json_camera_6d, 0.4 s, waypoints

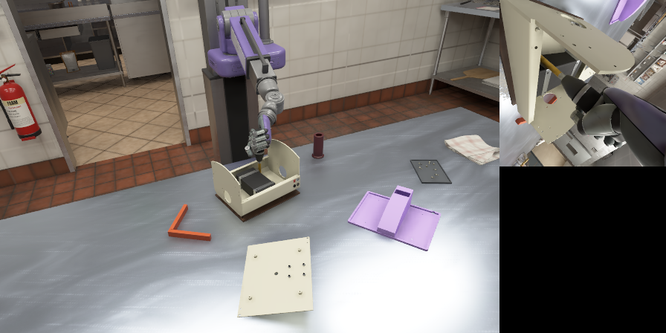R -21 -59 1115, -85 45 -29, 53 62 -58, 0, tips 37 65 102, 19 31 75, 6 28 74, -8 26 68, -20 28 64. Base. Camera 711, -6 -84 -53
{"arm": {"position": [-0.021, -0.059, 1.115], "rotation": [0.078, 0.641, 0.764, 0.526, 0.624, -0.577], "gripper": 0.000, "thumb": [0.037, 0.065, 0.102], "index": [0.019, 0.031, 0.075], "middle": [0.006, 0.028, 0.074], "ring": [-0.008, 0.026, 0.068], "little": [-0.020, 0.028, 0.064]}, "base": [0.000, 0.000, 0.000]}

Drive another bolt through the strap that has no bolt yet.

{"arm": {"position": [-0.021, -0.058, 1.116], "rotation": [0.070, 0.647, 0.759, 0.523, 0.624, -0.580], "gripper": 0.000, "thumb": [0.034, 0.075, 0.095], "index": [0.020, 0.031, 0.052], "middle": [0.006, 0.028, 0.072], "ring": [-0.008, 0.029, 0.052], "little": [-0.016, 0.029, 0.061]}, "base": [0.000, 0.000, 0.000]}
